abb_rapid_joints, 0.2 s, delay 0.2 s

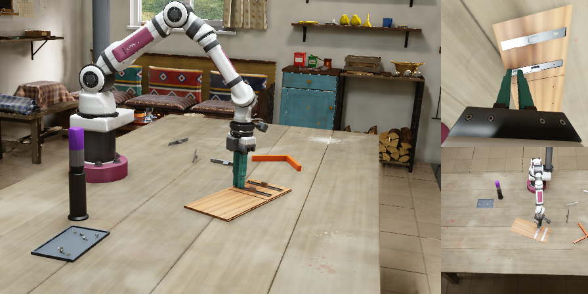R joints -4 46 97 -11 43 120, 425 26 784, -1 0 -100, 79 -61 0, 12. Camera 752 -1339 1242, -26 93 -25, 96 28 4
MoveAbsJ [-3.7,46.4,97.4,-11.4,42.6,120.4], vmax, fine, tool0;
g_MoveTo 11.6;

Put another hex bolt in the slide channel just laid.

MoveAbsJ [-3.8,46.1,98.1,-11.6,41.7,69.5], vmax, fine, tool0;
